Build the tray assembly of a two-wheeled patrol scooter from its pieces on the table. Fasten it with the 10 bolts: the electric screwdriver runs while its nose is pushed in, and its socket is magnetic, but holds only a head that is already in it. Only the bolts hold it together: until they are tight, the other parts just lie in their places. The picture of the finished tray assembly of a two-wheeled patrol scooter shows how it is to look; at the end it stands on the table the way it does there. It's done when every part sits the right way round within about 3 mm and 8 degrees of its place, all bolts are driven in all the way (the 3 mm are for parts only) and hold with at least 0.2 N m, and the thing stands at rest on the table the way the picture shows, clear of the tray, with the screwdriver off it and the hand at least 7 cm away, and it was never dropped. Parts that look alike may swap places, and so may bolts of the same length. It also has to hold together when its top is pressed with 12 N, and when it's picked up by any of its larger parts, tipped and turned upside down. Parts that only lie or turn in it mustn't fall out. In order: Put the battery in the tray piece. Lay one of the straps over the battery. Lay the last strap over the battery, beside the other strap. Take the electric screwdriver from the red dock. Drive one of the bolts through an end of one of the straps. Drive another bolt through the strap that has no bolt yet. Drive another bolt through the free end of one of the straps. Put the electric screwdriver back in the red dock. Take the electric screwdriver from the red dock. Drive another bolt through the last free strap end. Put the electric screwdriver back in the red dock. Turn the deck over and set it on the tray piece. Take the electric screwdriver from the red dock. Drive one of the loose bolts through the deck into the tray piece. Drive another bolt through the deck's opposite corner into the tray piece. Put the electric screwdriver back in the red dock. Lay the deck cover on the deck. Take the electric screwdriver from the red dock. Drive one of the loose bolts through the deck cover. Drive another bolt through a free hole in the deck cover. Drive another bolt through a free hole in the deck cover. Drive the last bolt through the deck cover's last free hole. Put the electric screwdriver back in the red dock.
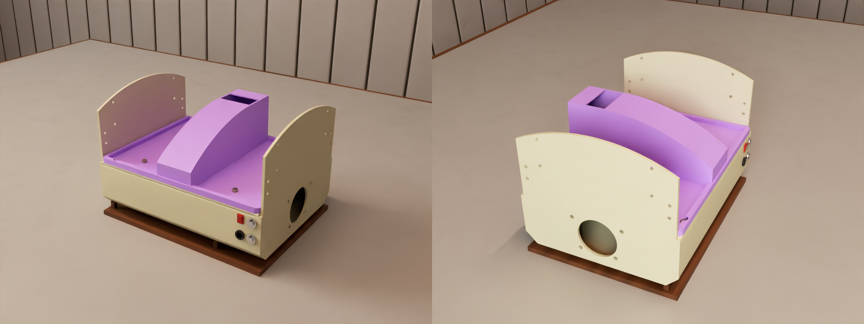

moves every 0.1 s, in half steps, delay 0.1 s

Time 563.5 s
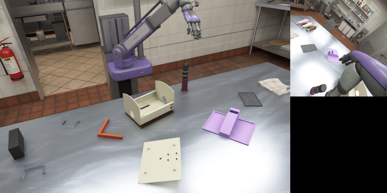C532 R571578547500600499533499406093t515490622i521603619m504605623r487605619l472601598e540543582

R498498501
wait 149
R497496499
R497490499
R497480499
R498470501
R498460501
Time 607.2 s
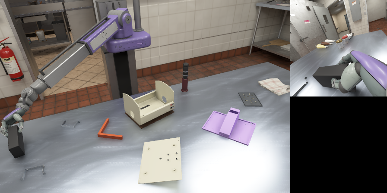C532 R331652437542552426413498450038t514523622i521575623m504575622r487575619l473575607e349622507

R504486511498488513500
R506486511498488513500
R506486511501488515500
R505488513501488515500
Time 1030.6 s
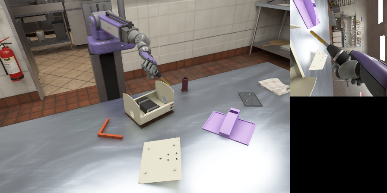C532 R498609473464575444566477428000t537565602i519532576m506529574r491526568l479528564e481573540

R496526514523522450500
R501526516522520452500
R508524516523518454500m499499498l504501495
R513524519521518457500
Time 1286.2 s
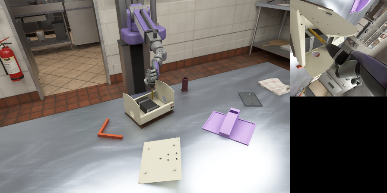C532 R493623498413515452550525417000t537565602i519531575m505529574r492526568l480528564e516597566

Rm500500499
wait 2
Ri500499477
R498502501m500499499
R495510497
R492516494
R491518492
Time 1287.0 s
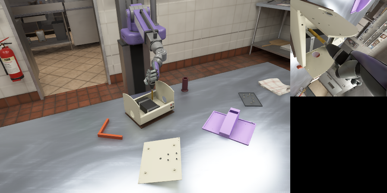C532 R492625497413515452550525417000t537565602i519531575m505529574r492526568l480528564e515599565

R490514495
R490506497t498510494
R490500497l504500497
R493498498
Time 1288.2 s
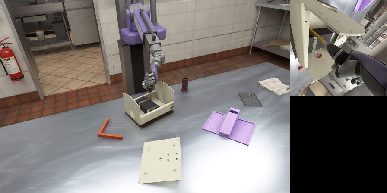C532 R490627495413516453550525417000t537565602i519531575m505529574r492526568l480528564e513601564

R512480511m501501499
R512474511
R510476509
hold
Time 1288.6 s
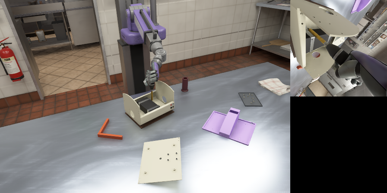C532 R493623497413515452550525417000t537565602i519531575m506529574r492526568l480528564e516597566

Rt496510494m500500499
hold
Rm499500499
hold
hold
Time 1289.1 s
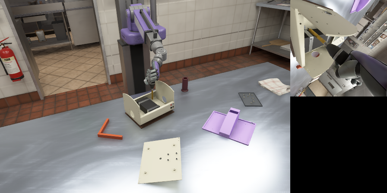C532 R493623497413515452550525417000t537565602i519531575m505529574r492526568l480528564e516597566

Rl503501496
hold
hold
Ri501499477m500499499
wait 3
Rt497510494
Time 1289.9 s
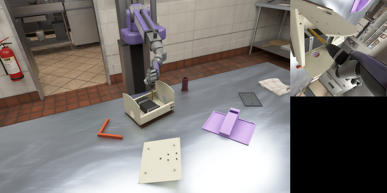C532 R493623497413515452550525417000t537565602i519531575m505528574r492526568l480528564e516597566

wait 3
Rl503502497
hold
Rm501500498
hold
hold
Rl504500496
Rt498510494m500501499
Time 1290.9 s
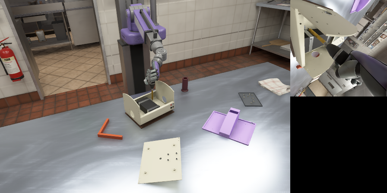C532 R493623497413515452550525417000t537565602i519531575m506529574r492526568l480529565e516597566

hold
hold
hold
Rl503501496
Rt497510493m499500499
Ri500499477
hold
hold
Rr500503485
Rm500499499
Rt497510494
hold
Rm501500499
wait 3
Rt496510494
hold
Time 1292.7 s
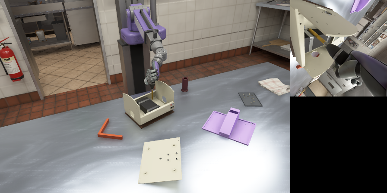C532 R493623497413515452550525417000t537565602i519531575m506529574r492526568l480528564e516597566

hold
hold
hold
Rm499500499
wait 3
Rl503500496
hold
Rm501501499
Rt497510494l504501498
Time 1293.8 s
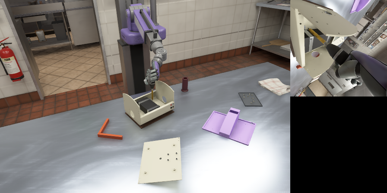C532 R493623497413515452550525417000t537565602i519531575m505529574r492526568l480528563e516597566

hold
hold
Rm500500499l503501499
hold
Rl504501499
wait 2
Rl503501499
Rm500499499
hold
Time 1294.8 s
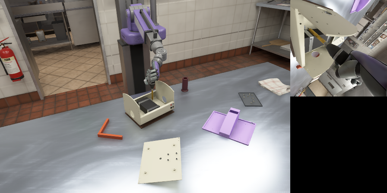C532 R493623497413515452550525417000t537565602i519531575m506529574r492526569l481528564e516597566

Rr499502484
Rt498510493
hold
R498498501l503501500
R496500499
R496504499
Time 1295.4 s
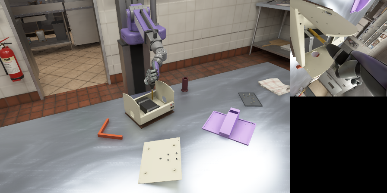C532 R493623497413515452550525417000t537565602i519531575m506529574r491526569l481528564e516597566

R493506498l504502500
R493506498m499500499
R493506498t497510494
R493506498l503501500
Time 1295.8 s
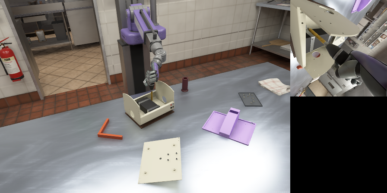C532 R492625496413515452550525417000t537565602i519531575m505529574r492526569l481529564e515599565

R493506498
R494506500r500503484
R496508499m501500498l504501500
R496508499
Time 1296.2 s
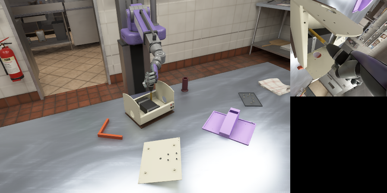C532 R491627496413515453550525417000t537565602i519531575m505529574r492526569l481529564e514600564

R498508501
R499506503
R499506503t496510494
R498506501m500501499
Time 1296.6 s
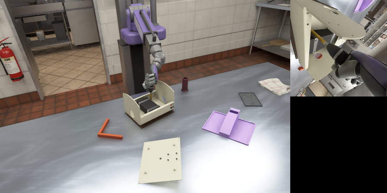C532 R490629496413515452550525417000t537565602i519531575m506529574r492526569l481529564e514602564

R498498501l504502500
hold
Rm500500499
hold
Ri501499477
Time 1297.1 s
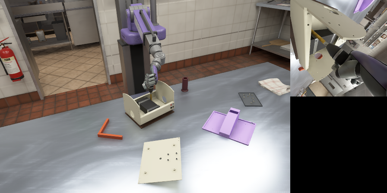C532 R490629496413515453550525417000t537565602i519531575m506529574r492526569l481529565e514602564

hold
hold
Rr499502483
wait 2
Rm500499499
Rt497510494
R496498501l504501499
hold
R496498501
R498498501
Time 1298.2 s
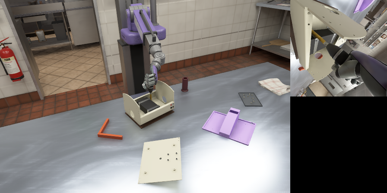C532 R490629496413515453550525417000t537565602i519531575m506529574r492526569l481529564e513602564

R499498498
hold
R500498500t498510493
R501498502
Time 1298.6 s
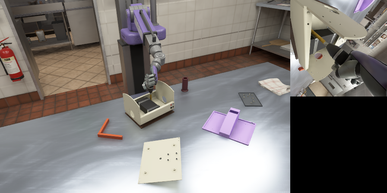C532 R490629495413515453550525417000t537565602i519531575m506529574r492526569l481529564e514602564

R503500503
R501500504l504501500
R499498504m500500498
R497498505i500499477
